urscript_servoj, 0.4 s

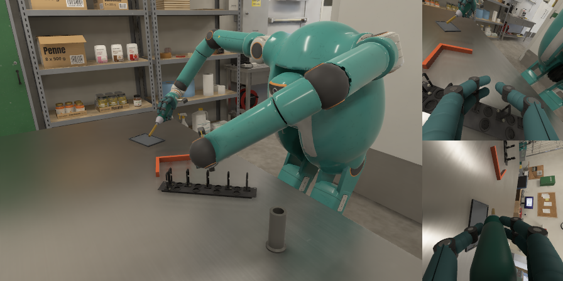R joints 15 101 -63 76 36 63 40, 367 -563 856, 70 58 -42, 33 26 91, 25, tips 0 -22 145, 12 19 146, -12 21 146. L joints 94 38 -105 66 -9 68 168, 438 -8 864, -53 -71 -47, -85 48 23, 8, tips 0 13 146, 12 -12 147, -12 -13 147. Torso joints 458. Base. Camera 889 732 1259, -48 -80 -36, -85 52 -2
servoj([0.2558, 1.7654, -1.1080, 1.3281, 0.6295, 1.1030, 0.7008]) # right
rq_move(204) # right
set_thumb([0.000, -0.022, 0.145]) # right
set_index([0.012, 0.019, 0.146]) # right
set_middle([-0.012, 0.021, 0.146]) # right
servoj([1.6466, 0.6669, -1.8363, 1.1573, -0.1509, 1.1942, 2.9322]) # left
rq_move(238) # left
set_thumb([0.000, 0.013, 0.146]) # left
set_index([0.012, -0.012, 0.147]) # left
set_middle([-0.012, -0.013, 0.147]) # left
set_torso([0.458])
set_base([0.000, 0.000, 0.0000])

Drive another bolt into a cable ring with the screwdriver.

servoj([0.2590, 1.7274, -1.1092, 1.3111, 0.6049, 1.0896, 0.6933]) # right
rq_move(234) # right
set_thumb([0.000, 0.004, 0.134]) # right
set_index([0.012, 0.001, 0.139]) # right
set_middle([-0.012, -0.002, 0.136]) # right
set_middle([-0.012, -0.012, 0.147]) # left
